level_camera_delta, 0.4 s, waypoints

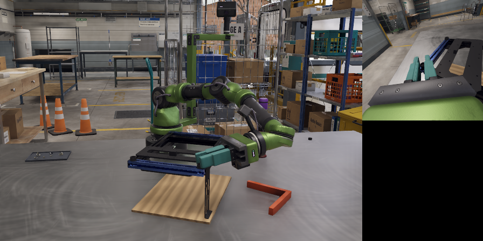R 51 272 772, -93 18 -34, -34 0 94, 15. Camera 431, 0 22 97, 100 0 0

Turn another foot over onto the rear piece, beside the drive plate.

R500501500500500500513
